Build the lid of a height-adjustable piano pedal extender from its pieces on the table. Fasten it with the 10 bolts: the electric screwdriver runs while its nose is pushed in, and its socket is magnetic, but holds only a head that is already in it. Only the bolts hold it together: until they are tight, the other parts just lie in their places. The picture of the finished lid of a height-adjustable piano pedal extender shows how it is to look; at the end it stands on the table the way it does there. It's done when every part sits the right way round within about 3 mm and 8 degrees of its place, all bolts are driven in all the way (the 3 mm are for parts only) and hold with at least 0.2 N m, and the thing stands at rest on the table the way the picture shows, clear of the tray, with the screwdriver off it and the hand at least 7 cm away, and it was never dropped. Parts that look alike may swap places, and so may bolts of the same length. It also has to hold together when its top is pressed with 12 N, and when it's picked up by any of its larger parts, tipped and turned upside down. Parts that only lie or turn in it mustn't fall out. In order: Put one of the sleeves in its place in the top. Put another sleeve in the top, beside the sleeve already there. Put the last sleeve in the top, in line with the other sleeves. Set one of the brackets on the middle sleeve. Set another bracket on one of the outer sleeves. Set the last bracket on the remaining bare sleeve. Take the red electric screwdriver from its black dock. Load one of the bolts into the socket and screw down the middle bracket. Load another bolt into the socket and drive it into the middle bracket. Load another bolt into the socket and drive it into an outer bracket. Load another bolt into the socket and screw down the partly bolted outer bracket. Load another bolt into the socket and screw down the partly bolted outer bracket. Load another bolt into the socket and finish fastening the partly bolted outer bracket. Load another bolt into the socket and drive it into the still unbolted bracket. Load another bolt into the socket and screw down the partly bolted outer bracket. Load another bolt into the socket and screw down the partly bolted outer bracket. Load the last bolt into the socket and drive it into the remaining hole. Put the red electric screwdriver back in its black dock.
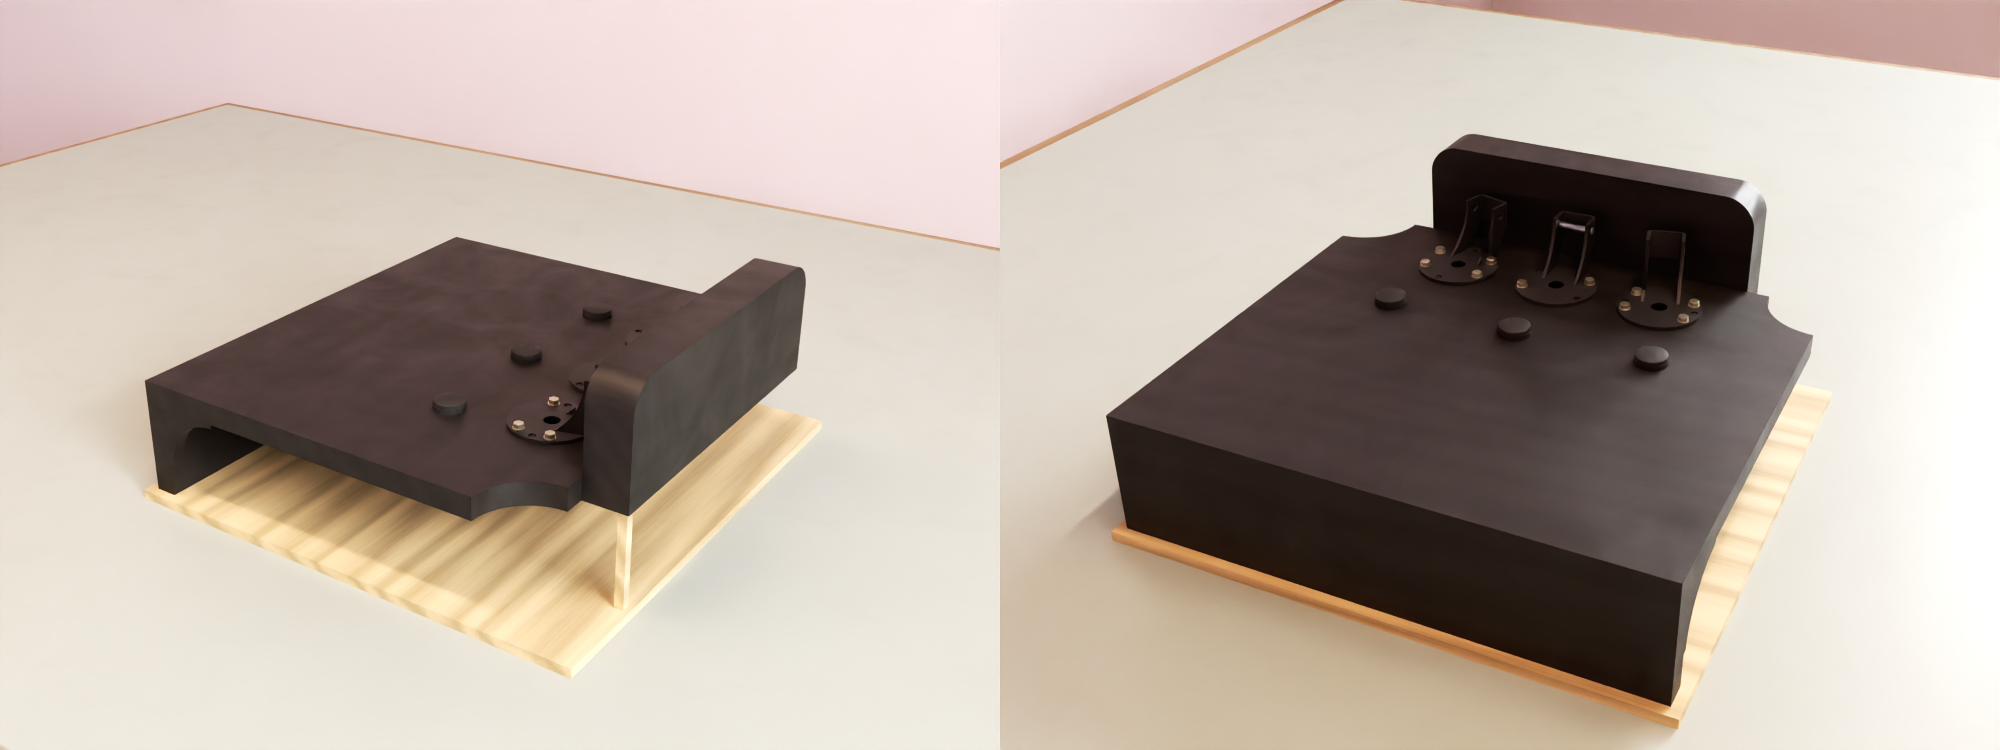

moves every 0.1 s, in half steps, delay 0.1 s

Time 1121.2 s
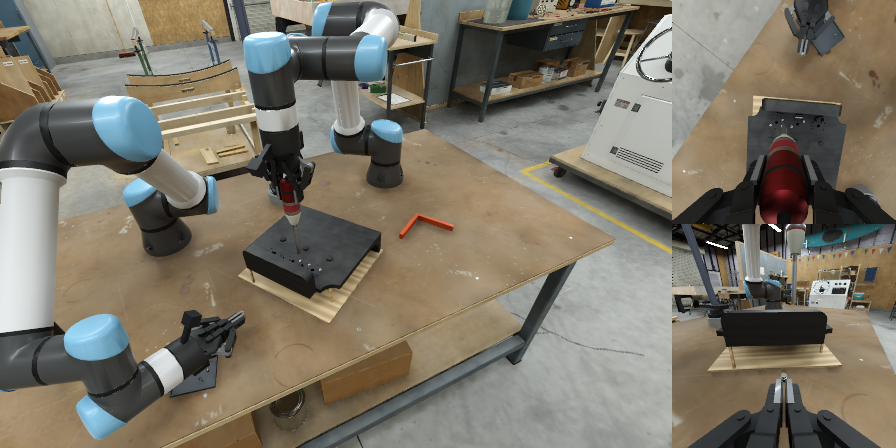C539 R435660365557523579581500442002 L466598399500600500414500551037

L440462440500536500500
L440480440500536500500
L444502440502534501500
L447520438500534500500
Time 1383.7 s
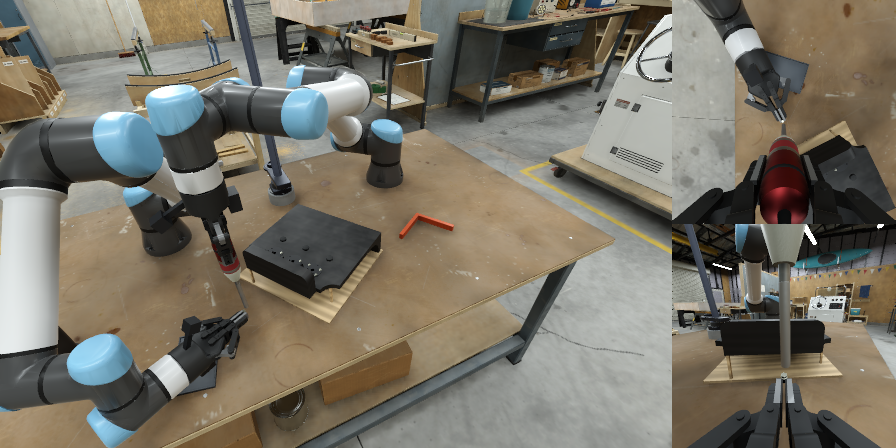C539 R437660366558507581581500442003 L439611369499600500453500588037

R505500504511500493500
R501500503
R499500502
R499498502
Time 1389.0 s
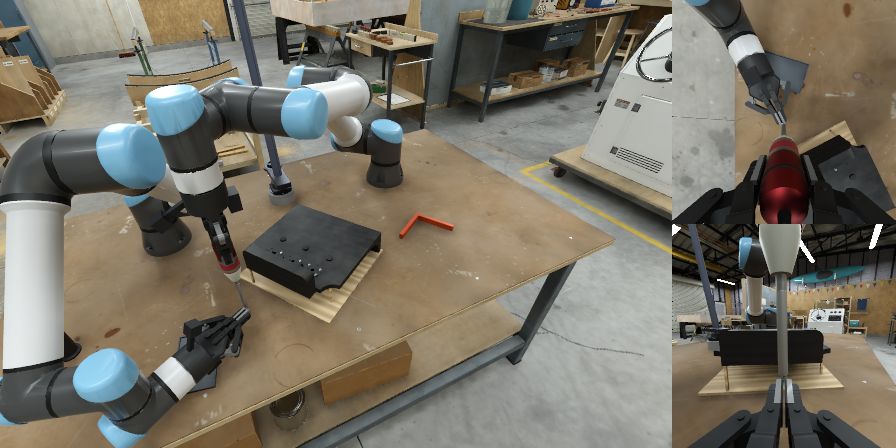C539 R439658368559500581581501441002 L439611369499600500453500588037

R492498499
R493498502
R499498502 L502498501500496500500
R508498502 L502500501501490498500
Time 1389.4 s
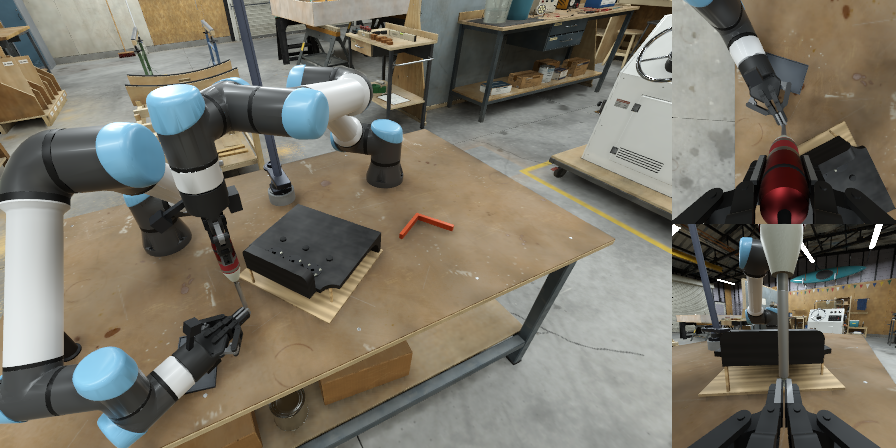C539 R438658368559500581581501441002 L439611369498600500453499588037

L502500501501476498500
R504496501 L499500502500456500500
R496496501 L498500499499442502500
R489498501 L498500499501438503500
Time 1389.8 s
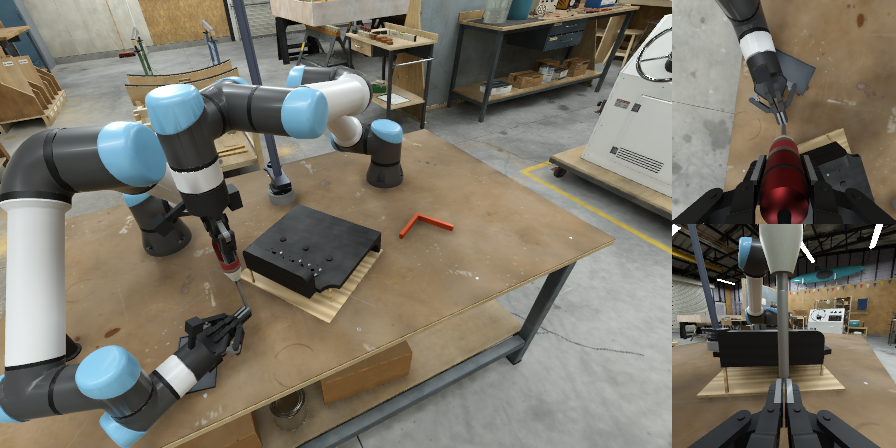C539 R439658368558500581581500442002 L439611369500600499432500574037

R489498501 L498502499501436503500
R497498503 L502502501502436501500
R501498503 L502500501503436499500
R499496502 L500500500500436500500
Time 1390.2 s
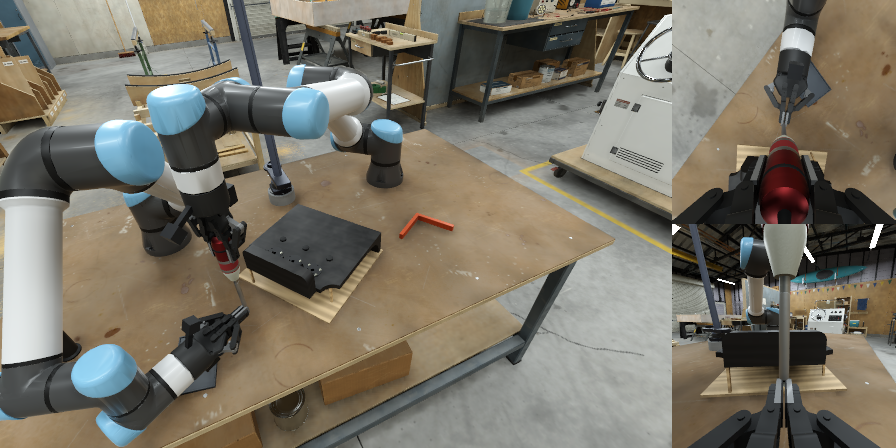C539 R438658369559500581581501441002 L439611369499600500406499534037

R496496501 L500500500500436500500
R496498501 L498500499502436501500
L500502500502454501500
L500500500500488500500
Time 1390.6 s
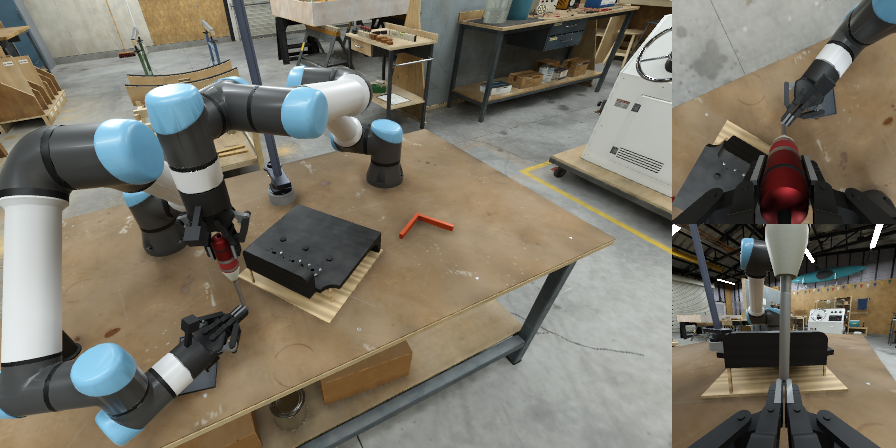C539 R437657369559500581581501441002 L439611369499600500401499487037

L500500500500512500500
L500502500500520500500
R500500500 L500502500500520500500
L500502500500518500500
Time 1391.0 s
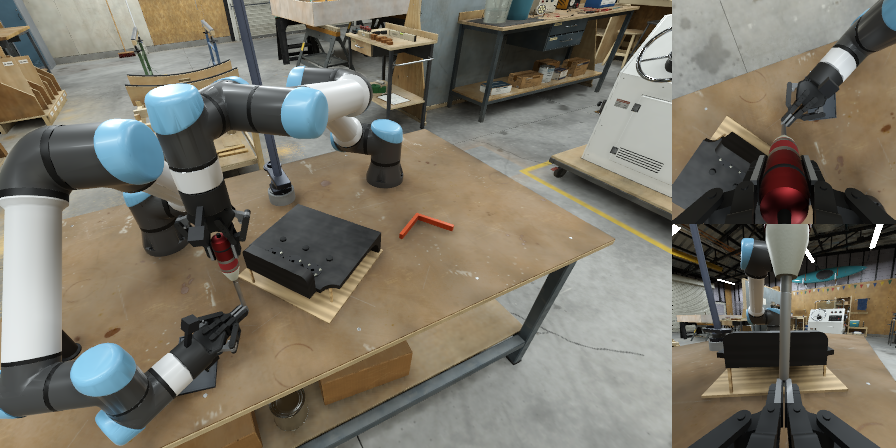C539 R437657369559500581581501441002 L439611369499600500400499494037

R500500500 L500502500500512500500
R500500500 L500500500500506500500
hold
hold
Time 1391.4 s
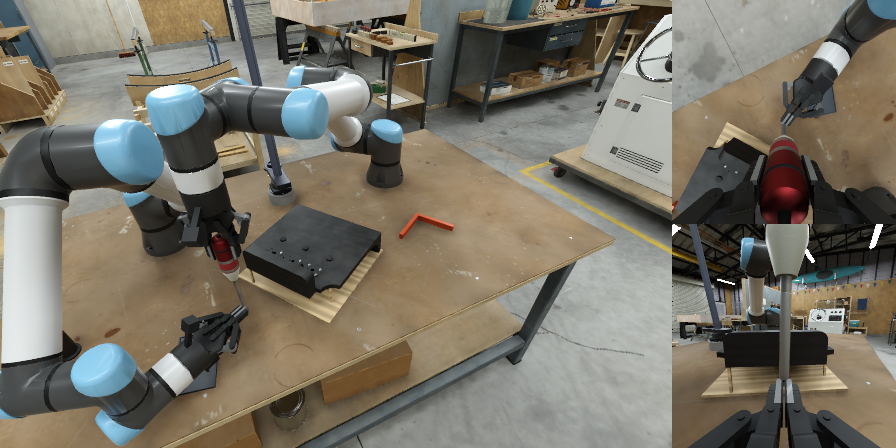C539 R437658369559500581581501441002 L439611369499600500400499502037

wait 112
R500500500500500500503
hold
R501500498
R494504487
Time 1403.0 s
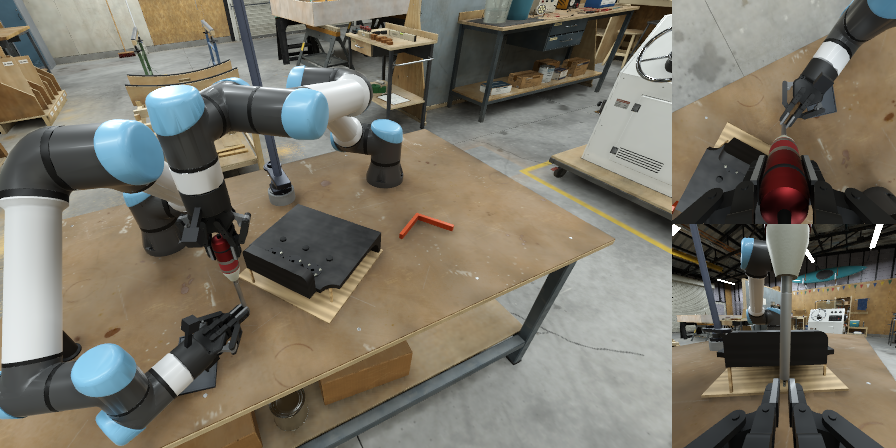C539 R437658369559500581581501441008 L439611369499600500400499502037

R483508474
R473506466496498494500
R470502463489496490500
R477502475482494486500 L505486504
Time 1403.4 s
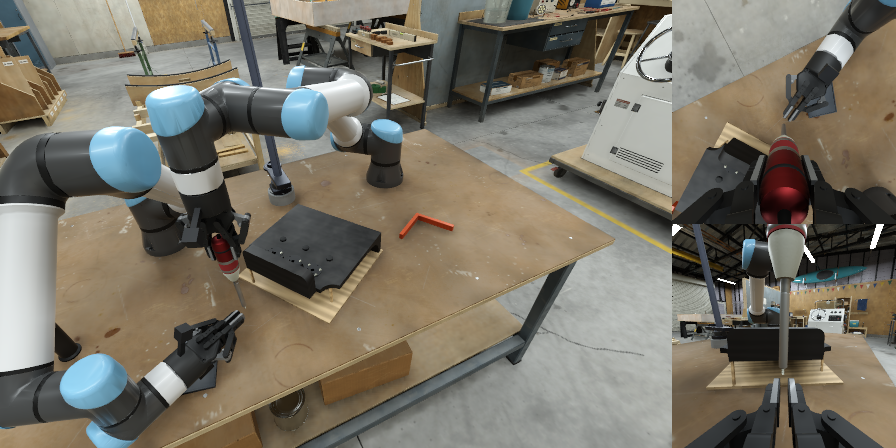C539 R433659363558501582582497442008 L439612369499600500400499502037

R487504489475490479500 L512470508500502500500
R492504498472490476500 L527452521498506499500
R494506498472490476500 L539446540500508500500
R494506498472490476500 L551442555500510500500
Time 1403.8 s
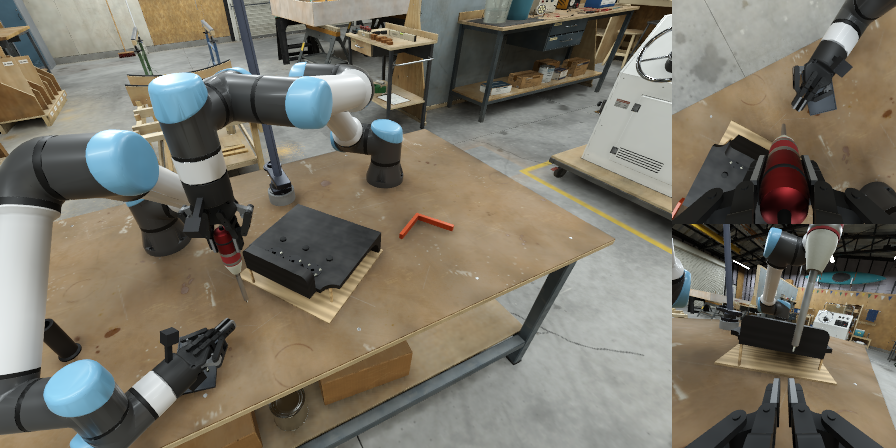C539 R430660360553508584583474450008 L443605373499600499400499505037

R494506498472488476500 L557442563498514499500
R492504498473488479500 L550446573498516499500
R495502496473488479500 L540454585498516499500
R494502498472488476500 L521472591501518498500
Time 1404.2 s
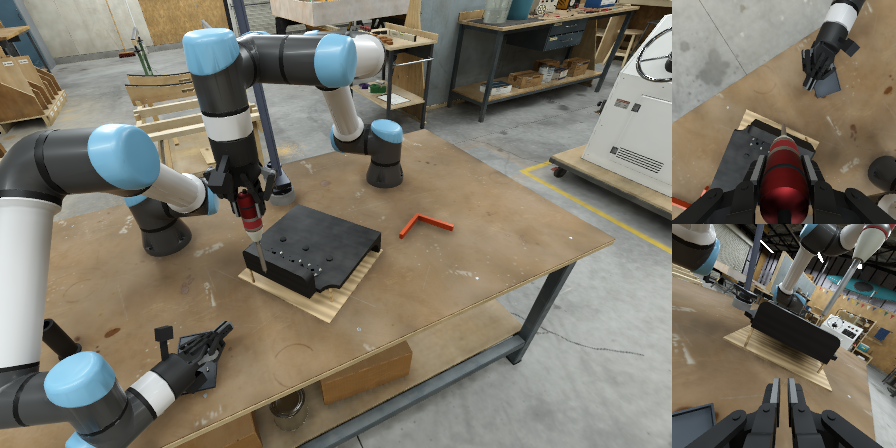C539 R428661360548516586580451465008 L454594387498600498401499515037

R492504498472486476500 L499490592501520498500
R493506496474486477500 L479512588501520498500
R493504496473486479500 L467526582498518499500
R495504496473486479500 L459538575500514500500
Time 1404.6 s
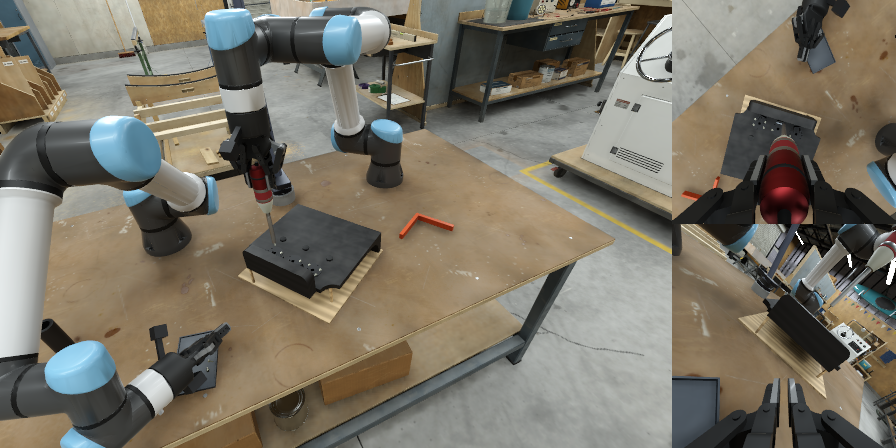C539 R427662359543525587571432484008 L453594407499600498404499529037

R495504496474484477500 L455542567500512500500
R493504496474482477500 L462544553500510500500
R491502495475484479500 L474540534
R491504495475482479500 L486540516
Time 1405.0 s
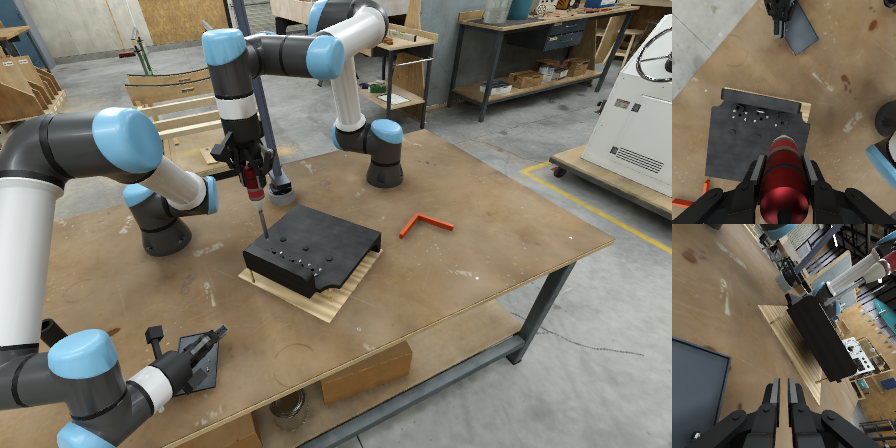C539 R425662358538535585559420507008 L444603419499600497407500537037

R493504496476482477500 L494540504500502500500
R493504496476482477500 L498534499
R493504496475480479500 L498528499500500500500
R493504496475480479500 L500514500
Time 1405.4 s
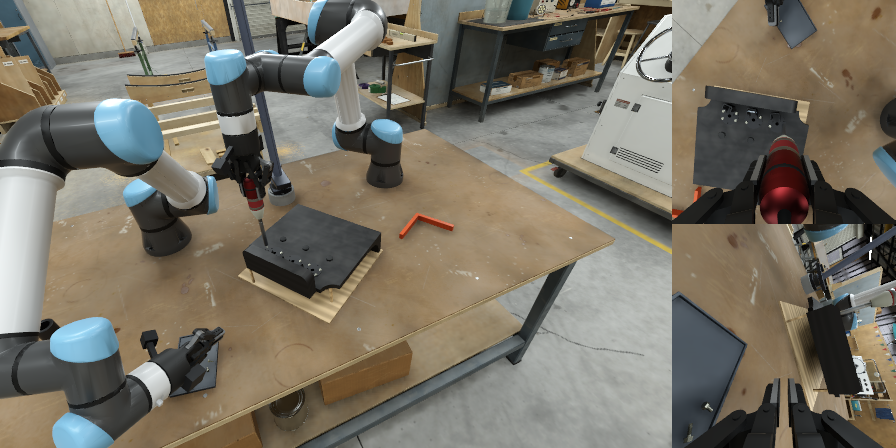C539 R424664357534544583542414529008 L443612421499600497408500538037

R493504496475480479500 L500504500
R492504498477480480500
R492504498477478480500
R492504498477476482500
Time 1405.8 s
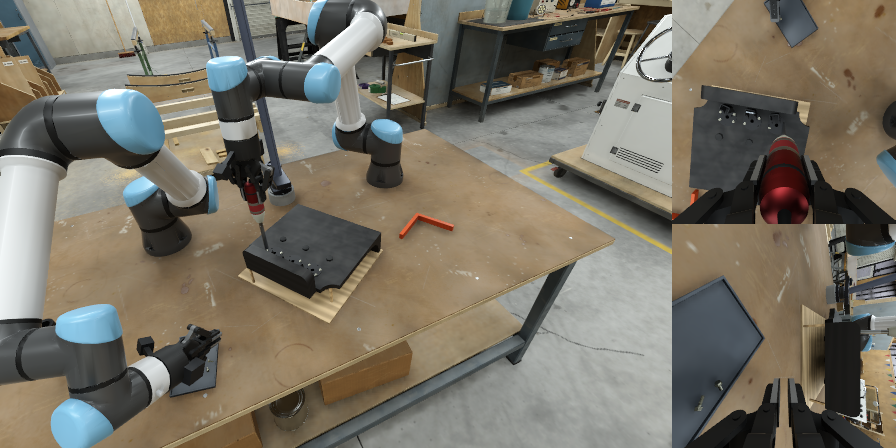C539 R422664356529554579523416549008 L443613421499600497407500538037

R493504496477476482500
R491504495477476482500
R491504495477478482500
R491504495478476482500
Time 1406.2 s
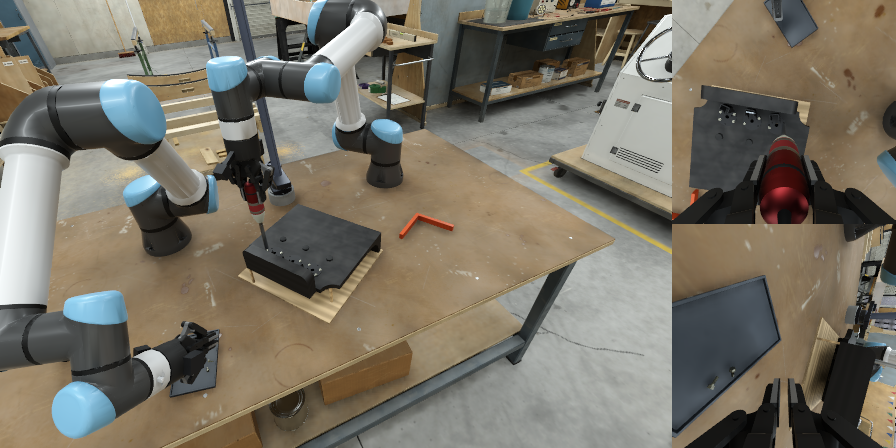C539 R420665355523563574501424565008 L443613421499600497407500538037

R491504495478474482500
R492504498478474482500
R492504498478474482500 L500498500
R493504496480474485500
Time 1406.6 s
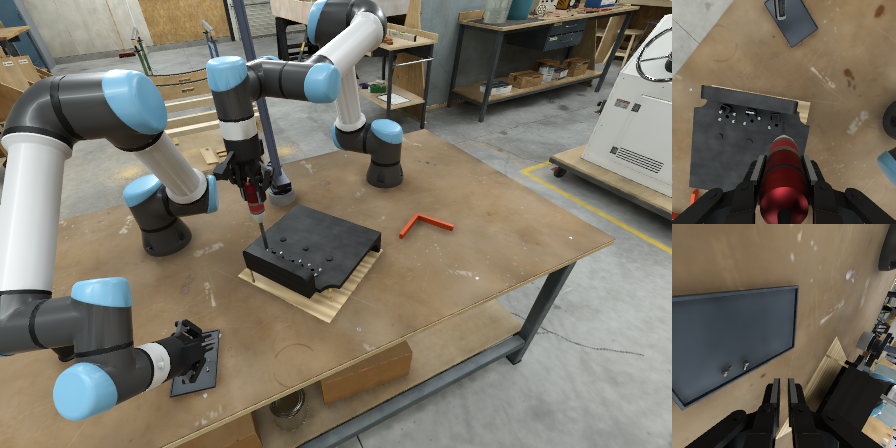C539 R418666354519572567477437574008 L443613421499600497407500538037

R493504496479472487500
R493502496477472486500
R493502496478472484500
R491504495479472487500
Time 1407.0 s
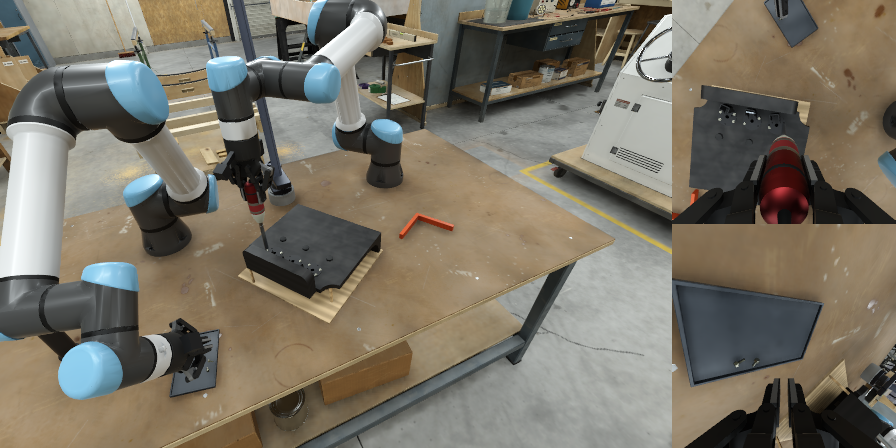C539 R417667353515580559455453576008 L443613421499600497407500538037

R491502495481470487500
R491504495480470489500
R492504493480470489500
R493504496480470489500
